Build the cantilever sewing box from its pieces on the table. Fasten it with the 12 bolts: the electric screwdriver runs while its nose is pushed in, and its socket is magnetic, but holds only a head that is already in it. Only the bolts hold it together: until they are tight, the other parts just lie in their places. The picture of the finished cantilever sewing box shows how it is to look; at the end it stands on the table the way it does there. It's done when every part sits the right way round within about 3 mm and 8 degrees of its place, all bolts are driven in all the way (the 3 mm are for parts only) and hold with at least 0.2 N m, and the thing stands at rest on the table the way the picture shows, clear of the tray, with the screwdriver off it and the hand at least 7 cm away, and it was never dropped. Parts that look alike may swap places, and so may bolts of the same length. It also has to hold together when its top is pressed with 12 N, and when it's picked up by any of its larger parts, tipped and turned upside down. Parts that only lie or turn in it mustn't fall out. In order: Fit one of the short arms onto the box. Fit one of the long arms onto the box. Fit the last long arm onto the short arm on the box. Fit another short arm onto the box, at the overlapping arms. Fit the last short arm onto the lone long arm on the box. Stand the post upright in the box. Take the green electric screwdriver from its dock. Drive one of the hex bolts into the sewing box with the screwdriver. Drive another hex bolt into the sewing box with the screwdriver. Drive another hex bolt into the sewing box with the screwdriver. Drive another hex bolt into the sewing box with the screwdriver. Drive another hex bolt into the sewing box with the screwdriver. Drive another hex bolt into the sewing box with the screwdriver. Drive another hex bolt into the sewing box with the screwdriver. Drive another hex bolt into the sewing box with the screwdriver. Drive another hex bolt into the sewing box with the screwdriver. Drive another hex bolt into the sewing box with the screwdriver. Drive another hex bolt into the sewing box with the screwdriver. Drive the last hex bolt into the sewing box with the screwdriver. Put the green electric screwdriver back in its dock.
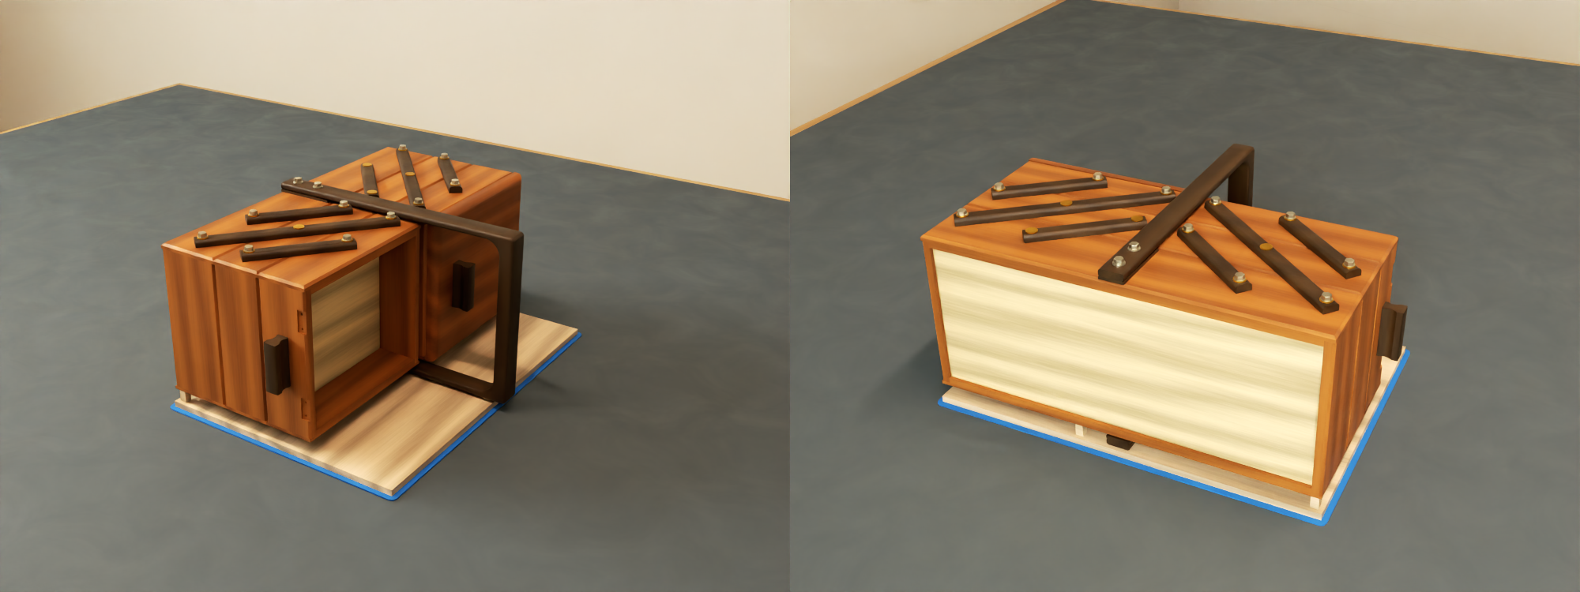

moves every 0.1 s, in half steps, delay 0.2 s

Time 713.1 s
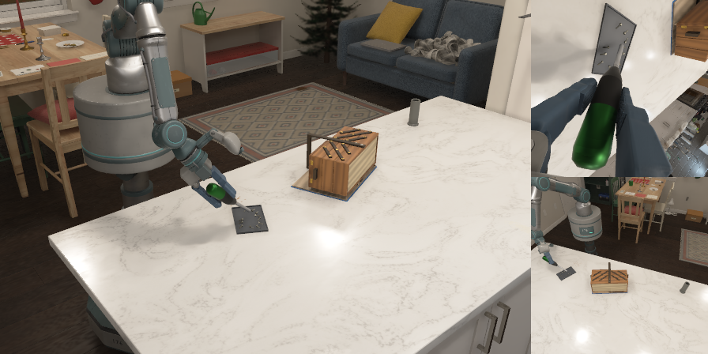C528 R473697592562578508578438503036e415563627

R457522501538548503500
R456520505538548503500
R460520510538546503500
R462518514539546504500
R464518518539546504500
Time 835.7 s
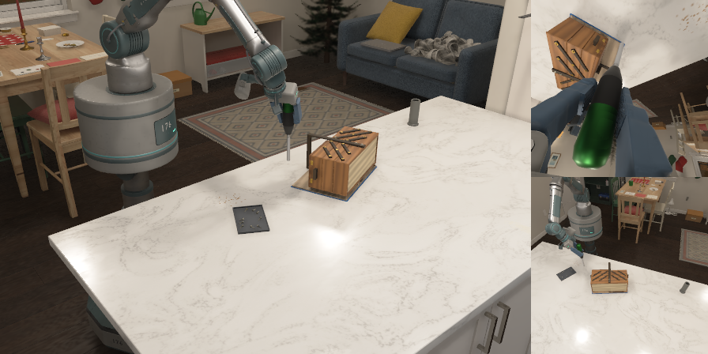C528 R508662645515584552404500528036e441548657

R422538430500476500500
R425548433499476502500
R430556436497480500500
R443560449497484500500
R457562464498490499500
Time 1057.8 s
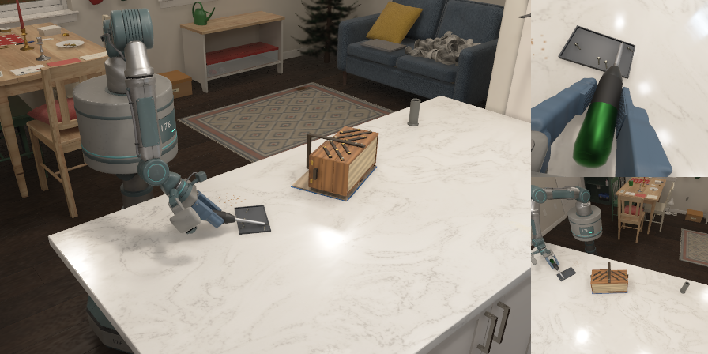C528 R465719591567574512516501401036e410582617

R502500504
hold
R503500502
hold
hold
R502500504
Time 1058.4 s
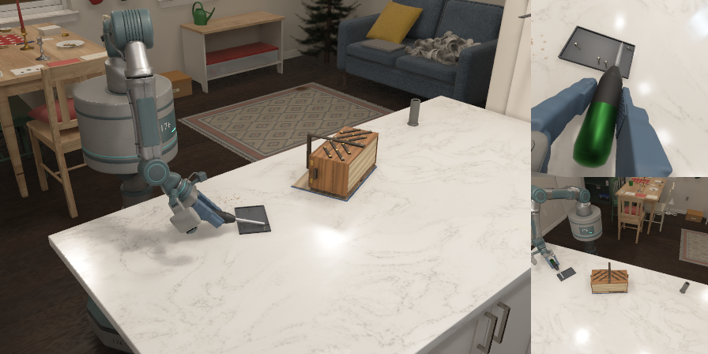C528 R465719591566574512516501401036e410582617

hold
hold
hold
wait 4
R500498503
R493488502
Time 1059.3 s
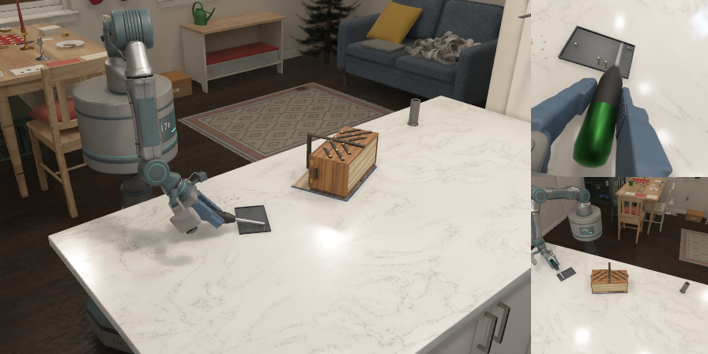C528 R465719591566574511516501401036e410582617

R484480501
R471474499
R460476498
R455482497
R462488497
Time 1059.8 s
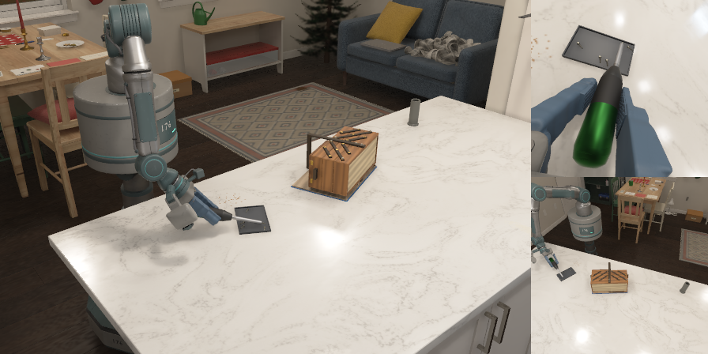C528 R460715590565575511516500401036e407578617

R477492501
hold
hold
hold
hold
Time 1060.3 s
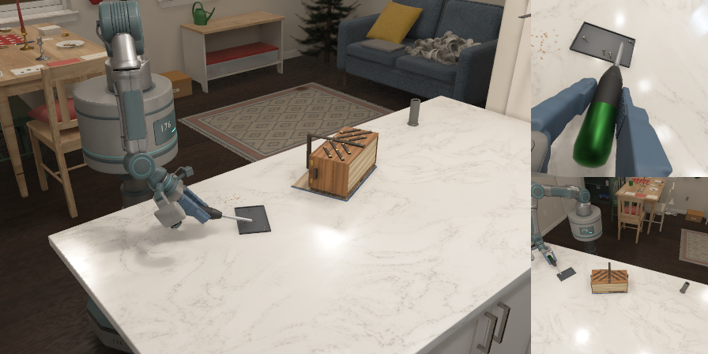C528 R455714590565575511516500401036e404577617

hold
hold
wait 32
R499488504
R502464504497498498500
R510438507492494497500
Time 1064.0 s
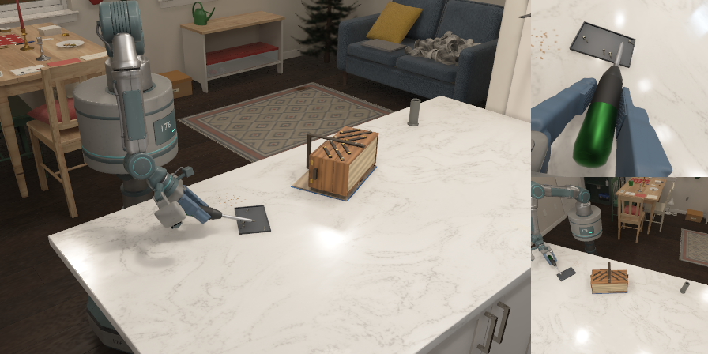C528 R455714590565575511516500401036e404577617

R521420508485484497500
R535418510480472497500
R546422512472462497500
R553430512469456495500
R559436514466452492500
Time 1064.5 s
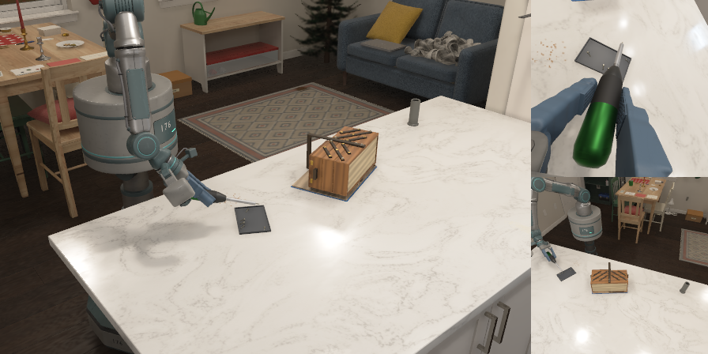C528 R462697591565575511533486407036e407563624

R567440514466450492500
R572442520466450492500
R574444527466448492500
R575444533464448491500
R576444536465448490500
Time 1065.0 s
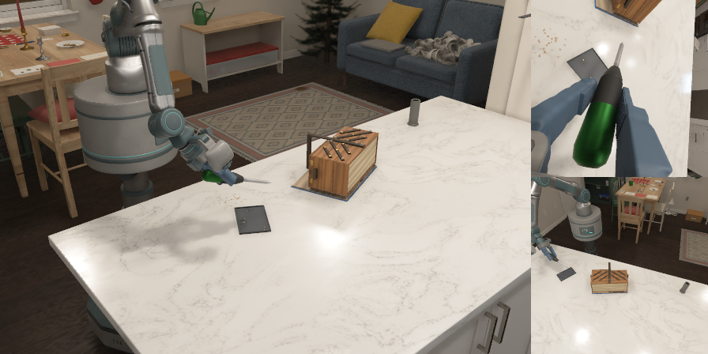C528 R479683595563576517566458438036e415554633

R578444540467450491500
R578446542467450491500
R581448549468448489500
R581452555468448489500
R582454558468448489500
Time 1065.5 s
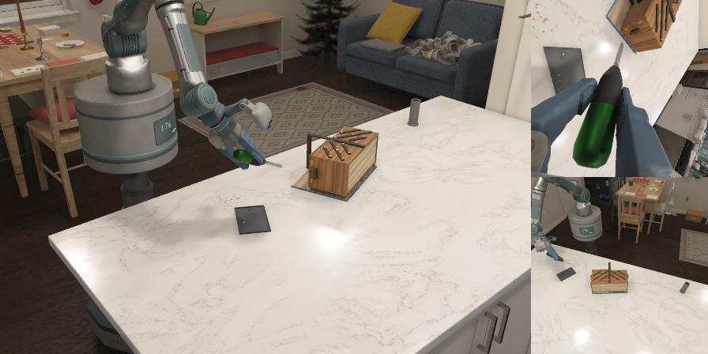C528 R499670605560577522580441488036e425548643

R581456562468448489500
R578456570471448489500
R574458574472448487500
R572458578471446486500
R570460581471446486500
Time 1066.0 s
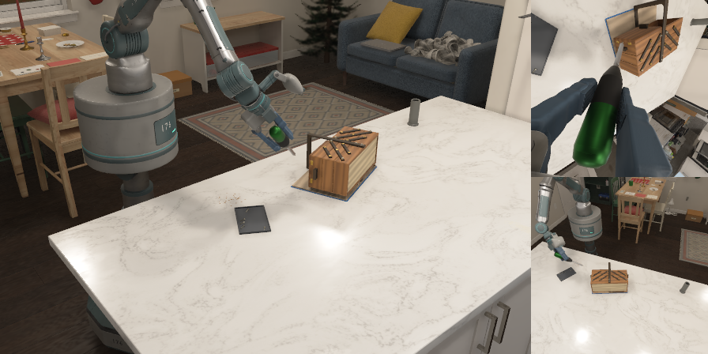C528 R520660622556578528567438540036e434545654

R566462586471446486500
R561464589472446487500
R556464593472446487500
R553464593472448487500
R548468597473446485500
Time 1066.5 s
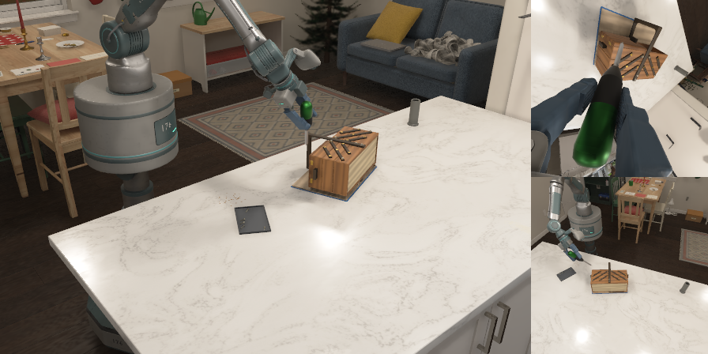C528 R536652643550580533531448579036e441543665

R545472598473446485500
R545474595475446484500
R543474594475446484500
R537478594476446485500
R533482596475446484500
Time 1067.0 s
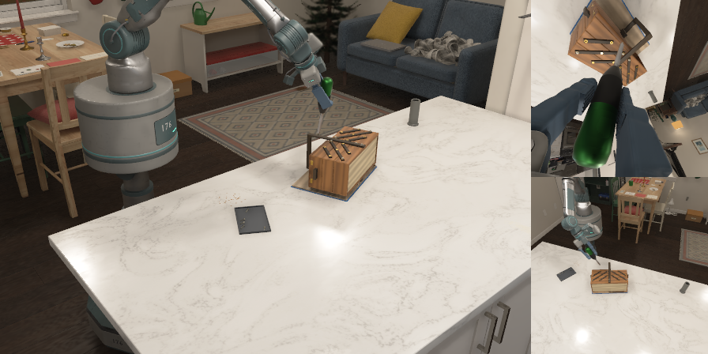C528 R548646667544582537483468593036e447541677

R529486598475444484500
R529488598476446485500
R530492591479450487500
R533500584482458487500
R534510575488466489500
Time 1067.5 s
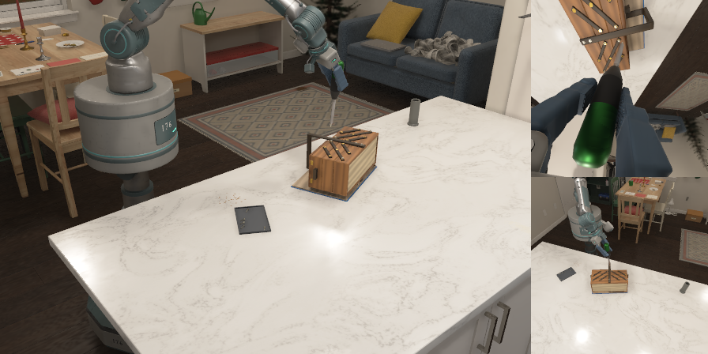C528 R557644691537585538439491579036e453542689

R530518564493476492500
R520530537497486498500
R508532513
R498520499
R497502498
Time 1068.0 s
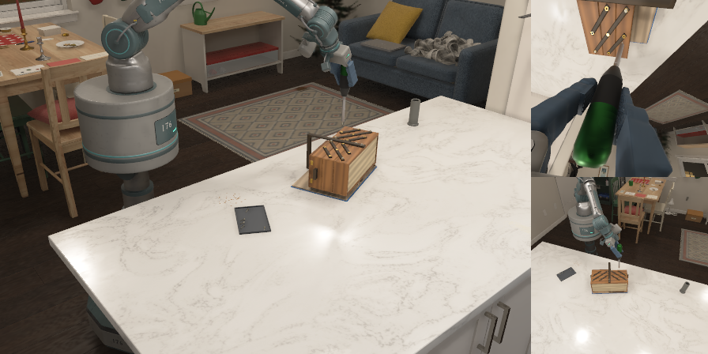C528 R564651704533586539424499565036e460549694

hold
hold
hold
hold
hold
hold
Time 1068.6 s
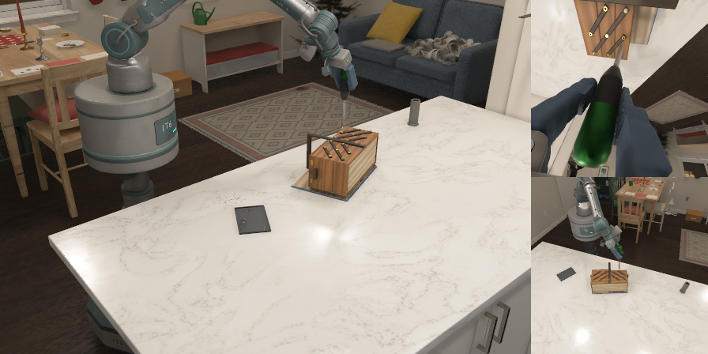C528 R564652704533586539425499566036e460549694

hold
hold
hold
hold
hold
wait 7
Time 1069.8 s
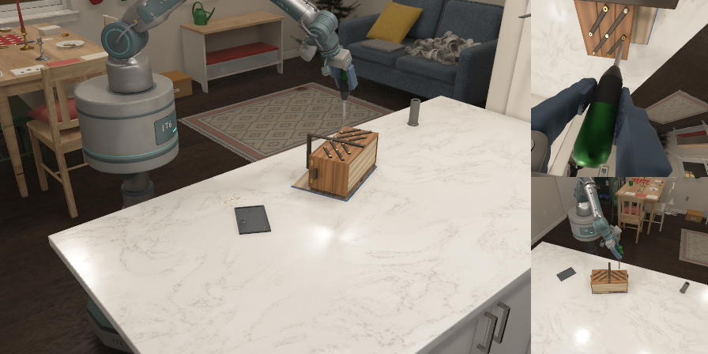C528 R564652704533586539425499566036e460549694

hold
hold
hold
hold
hold
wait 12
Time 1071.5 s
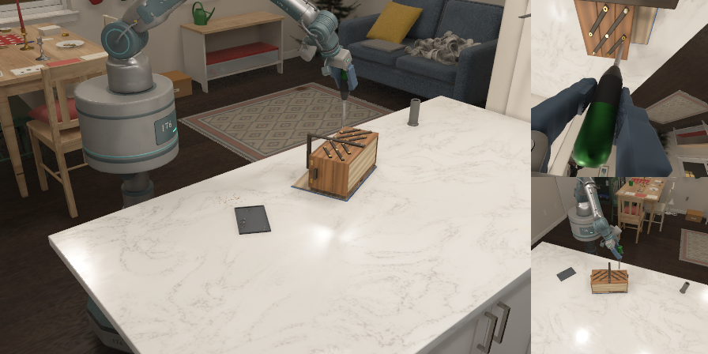C528 R564652704533586539425499566036e460549694

hold
R495500496
R492504494
R492506494
R492504494
R494504495498500499500
R495504496
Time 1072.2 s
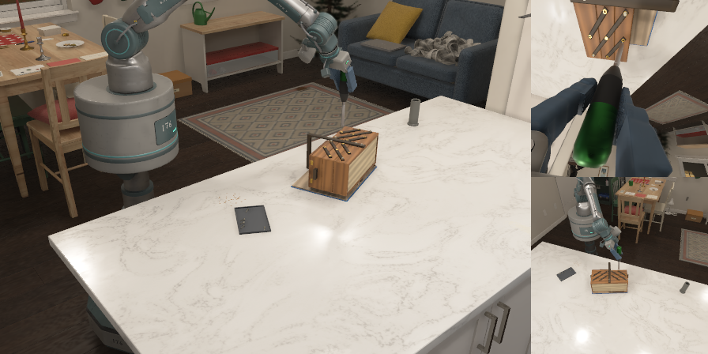C528 R563654703534586539425499566036e460550694

R496502499
R497502500
hold
hold
hold
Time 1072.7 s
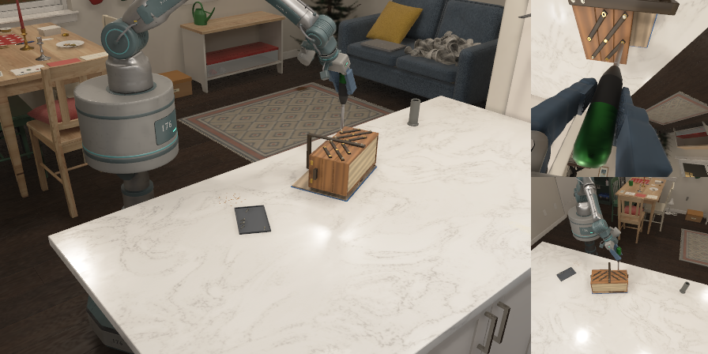C528 R563655703534586539425500566036e460550694

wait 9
R498492499
R498488499
hold
R497492500
R496496502
R497500500
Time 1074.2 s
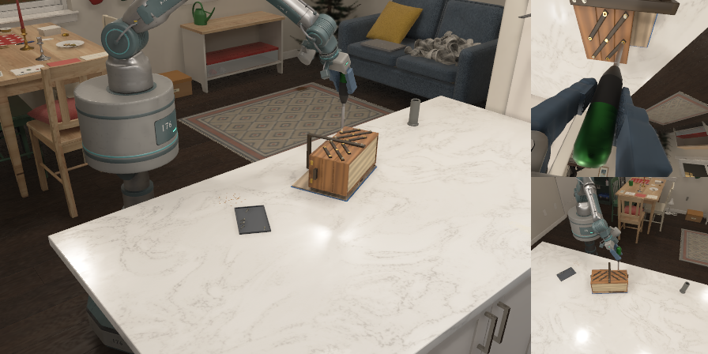C528 R563654703534586539425500566036e460550694

R496502499
R497502498
hold
hold
hold
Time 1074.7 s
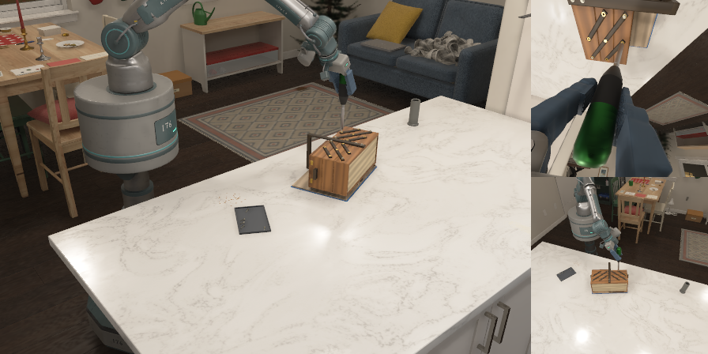C528 R563656703534586539425500566036e461551694

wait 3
R497496500
R497502500
R496508499
R497510498
R497508498
R498510499
hold
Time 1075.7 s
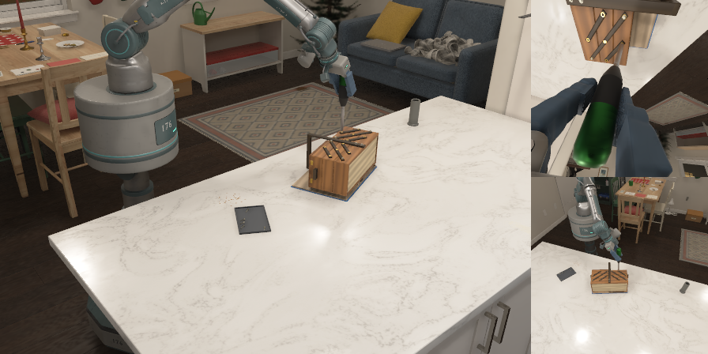C528 R563657703534586539425500566036e461551693

hold
R496506499
R496508499
hold
R498506499
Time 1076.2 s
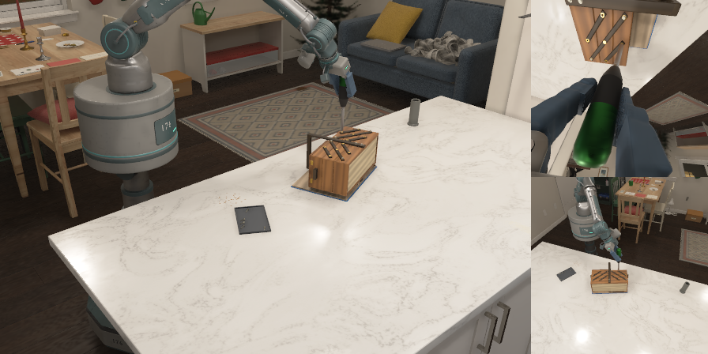C528 R563658703534585539425500566036e461552693

hold
hold
R497508500
hold
hold
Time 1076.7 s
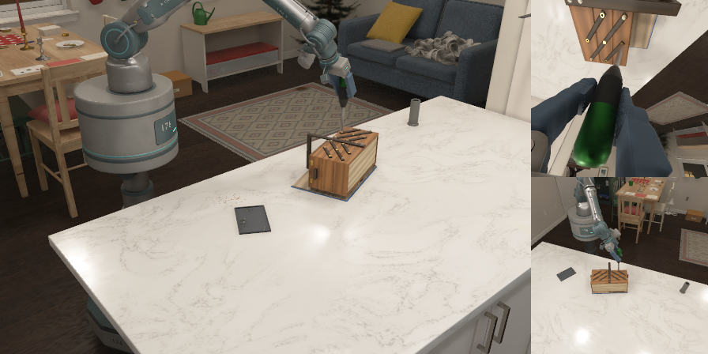C528 R563658703534586539425499566036e462552693

hold
hold
hold
R497508498
hold
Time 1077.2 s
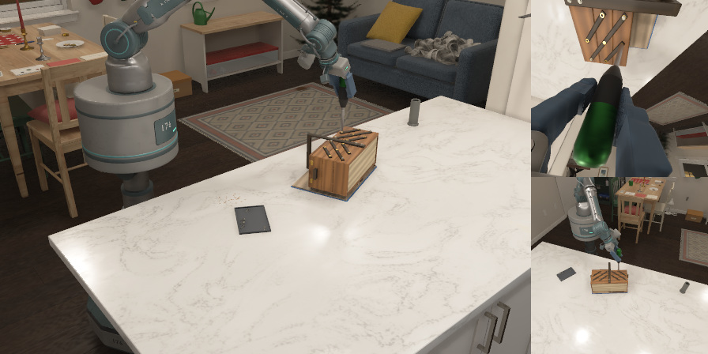C528 R563658703534586539425500566036e462552693

hold
R497506500
hold
hold
hold
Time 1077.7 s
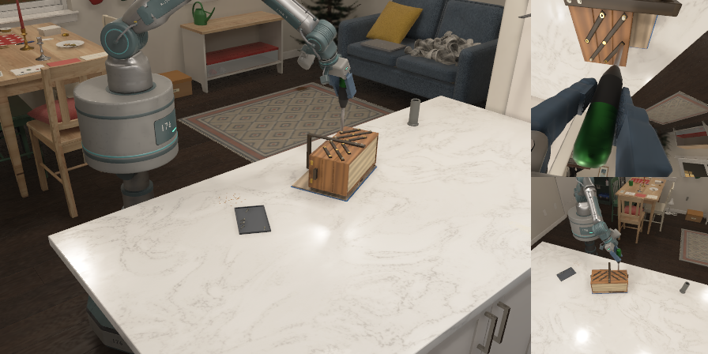C528 R563658703534585539425499566036e462552693

R498508499
hold
hold
R496506499
hold
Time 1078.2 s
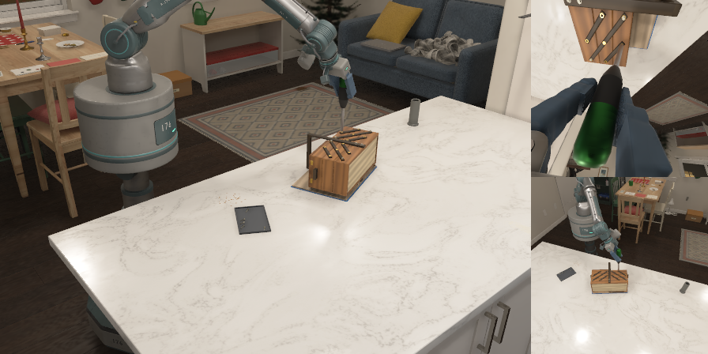C528 R563659703533586539425499566036e462553693

hold
hold
R498508499
hold
hold
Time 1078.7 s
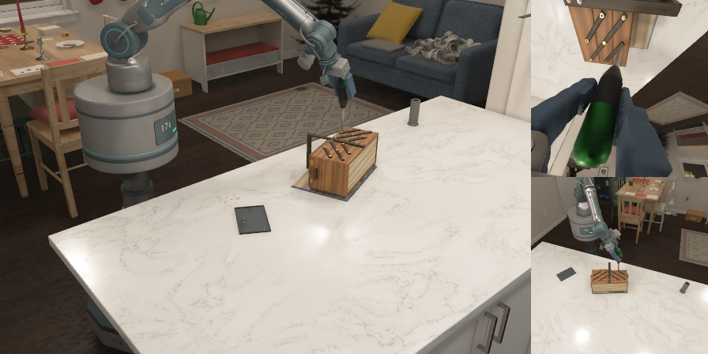C528 R563659703534585539425500566036e462553693

hold
hold
hold
hold
hold
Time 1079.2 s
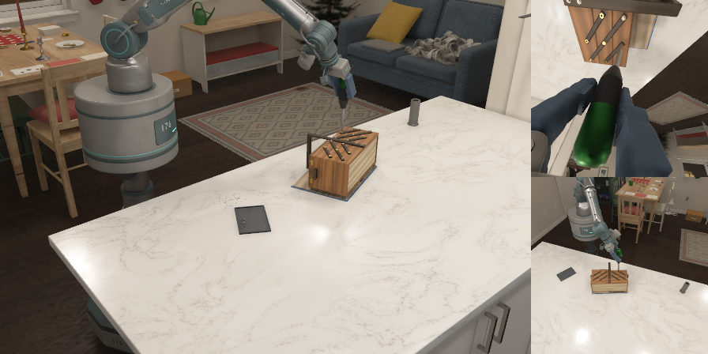C528 R563659703534586540425499566036e462553693

hold
R497508500
hold
hold
hold
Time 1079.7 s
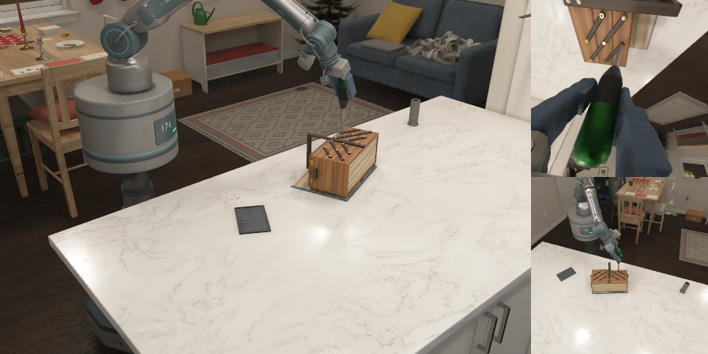C528 R563659703534586539425499566036e462553693

R497506498
hold
hold
hold
hold
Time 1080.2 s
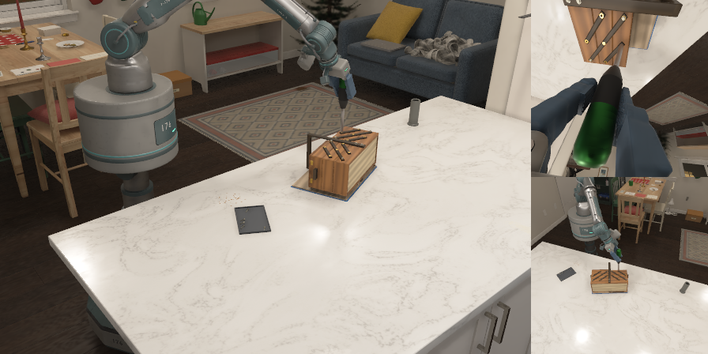C528 R563659703534585540425499566036e462553693

hold
hold
hold
hold
hold
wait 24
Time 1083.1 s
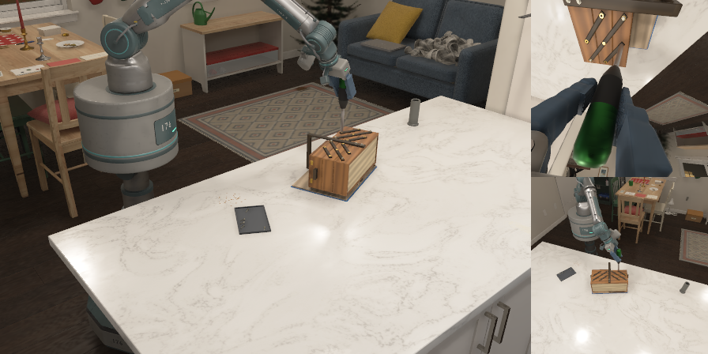C528 R563659703534585539425499566036e462553693

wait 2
R497502500
R496496499
R496490499
R497488498
R497476498
R494452498497500498500
R479436487492500497500
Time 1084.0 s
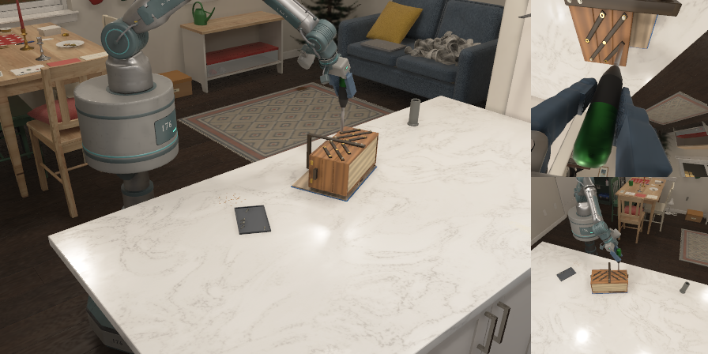C528 R563658703533586539425499566036e461552693

R461440472487500501500
R450462461478498509500
R446484458468494514500
R444508461457492518500
R442524465453490520500
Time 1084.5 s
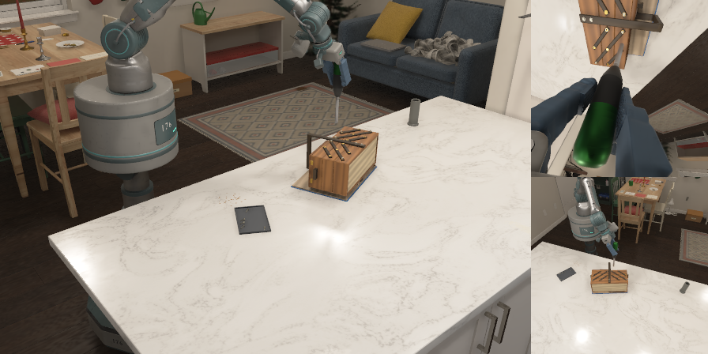C528 R554647696530592527423506564036e453541695

R439536465450488521500
R437546461450486521500
R436554455450484521500
R433560453452482522500
R428566450452482522500
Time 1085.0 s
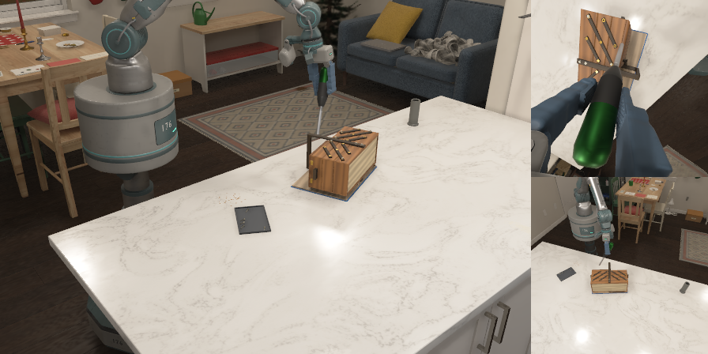C528 R540657686513599489415517550036e452539702

R425568447455480521500
R423570443457478521500
R421570442460478520500
R419568441464478518500
R421566439467478518500
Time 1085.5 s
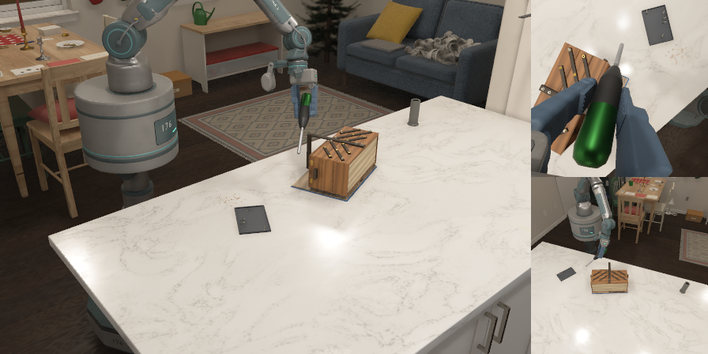C528 R522674673502589455405516527036e458545706

R420564436473478517500
R420562434477478515500
R420562429483480513500
R424562427486480512500
R432564428490484510500
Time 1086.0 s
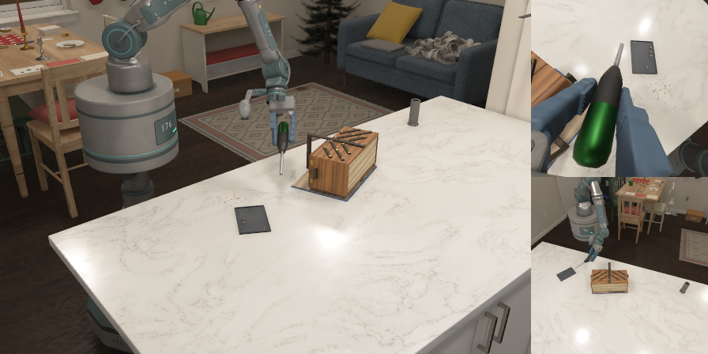C528 R503691657502577437400507506036e464554702

R439568431494486508500
R453572438
R468572452500498503500
R483562465
R493546472
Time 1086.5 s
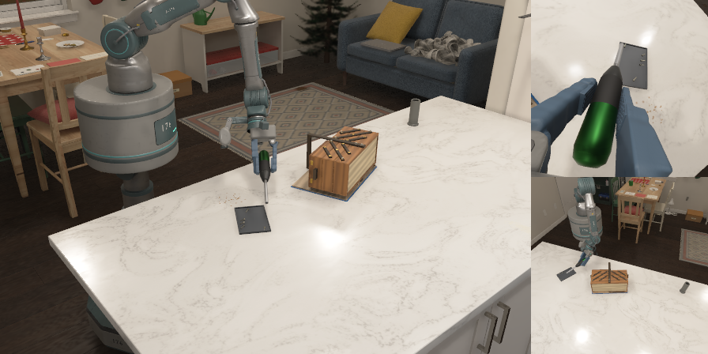C528 R491709641503575434400501496036e470567689

R496526482500500500500
R497510490
hold
hold
hold
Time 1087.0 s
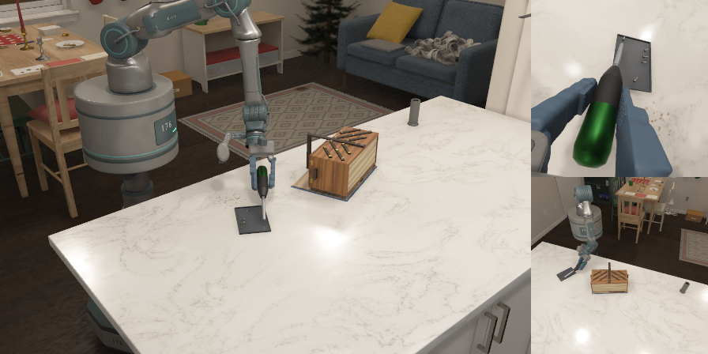C528 R490716637503575434400500496036e471574684

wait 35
R499492502500502500500
R503478502503506500500
R512464501503512500500
R521462498506524499500
R529470494508534499500
R536476492512538497500
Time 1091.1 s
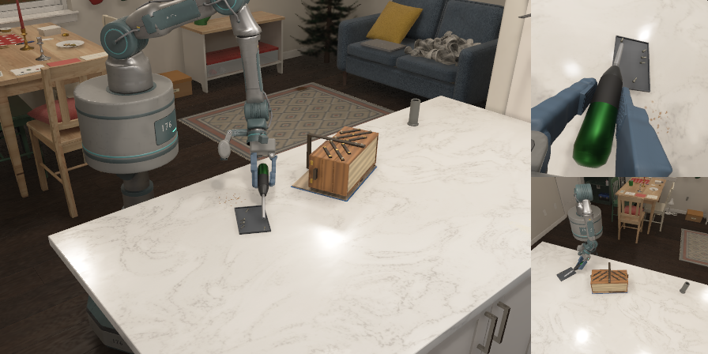C528 R492712637499576435400500502036e470570685

R538476488514540495500
R540474482515544493500
R542472476515550493500
R544472470514556491500
R543474462515560489500
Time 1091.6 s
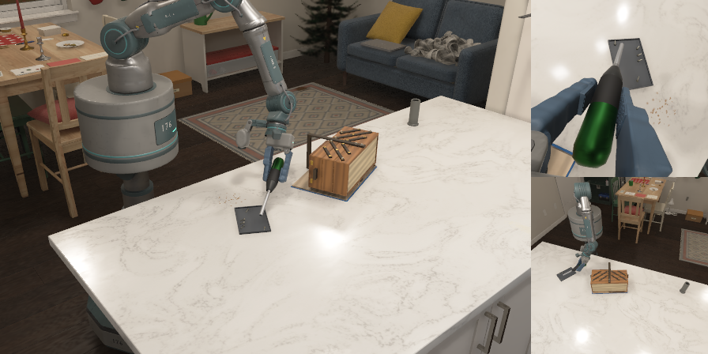C528 R501706634479583448407500538036e469571681

R539476454515560486500
R534476450513558485500
R526474447510560483500
R519474444509560482500
R511474441506560482500
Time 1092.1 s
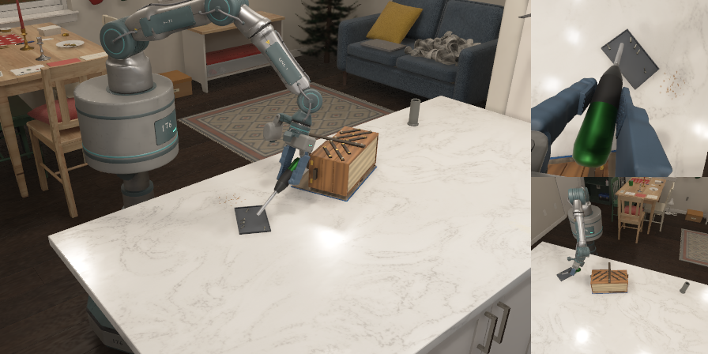C528 R512701623467591475439499579036e467580668

R505476442506560482500
R500474443504560481500
R491476444501560481500
R486476445500560480500
R482478447497560480500
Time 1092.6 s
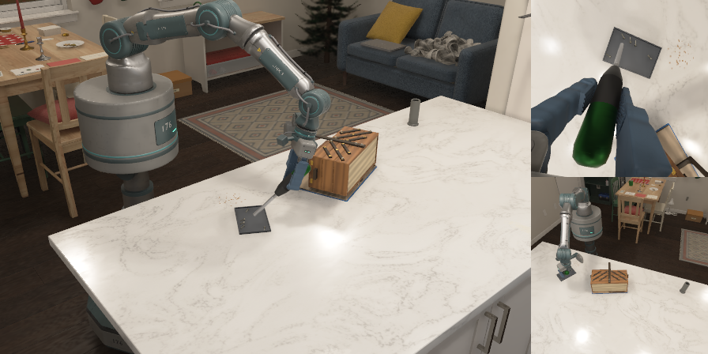C528 R514696608474597497488500599036e461585654

R475476449494560481500
R470478453493560482500
R466476455491560481500
R461478459490560483500
R456478465489560485500
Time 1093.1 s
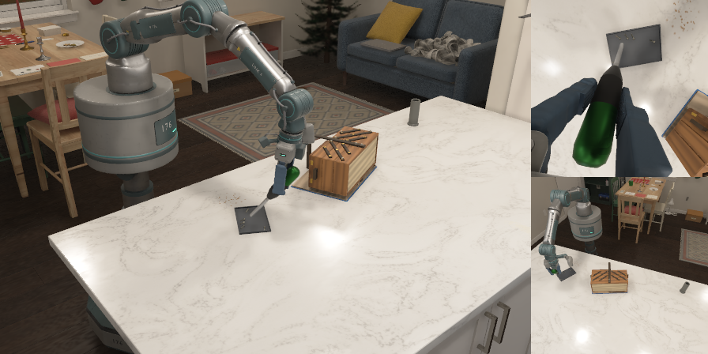C528 R509691595491600504540500592036e451577646

R456480472488560486500
R455480477484560488500
R454482481483558490500
R455484490484558491500
R458486494485556494500
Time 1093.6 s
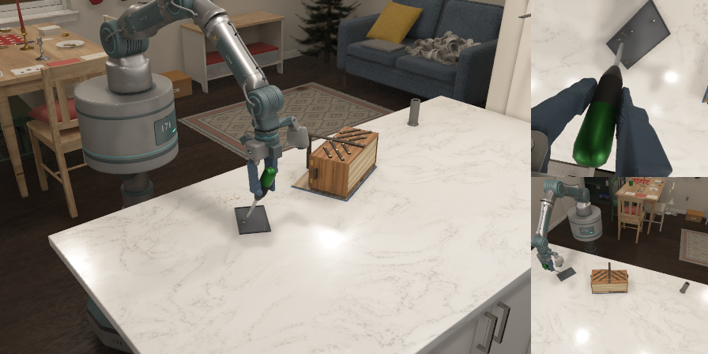C528 R498688586504600494581500558036e442563645

R461486496484552495500
R466488500484548498500
R470488503486546499500
R474488505487544501500
R475488507487542501500
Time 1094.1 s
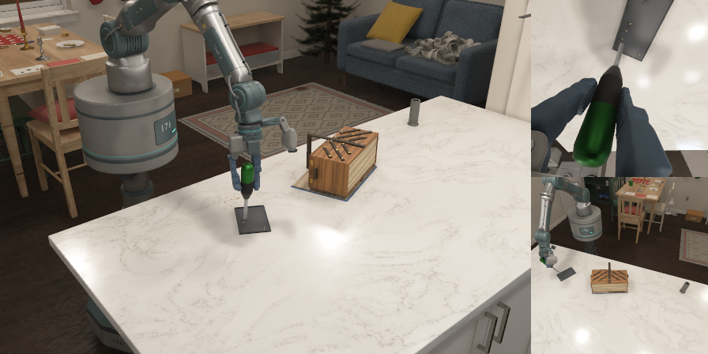C528 R489686584503598478599500515036e439555648

R477490508486542502500
R477490511486542502500
R477490511485546504500
R478490513484550505500
R482490514484554508500
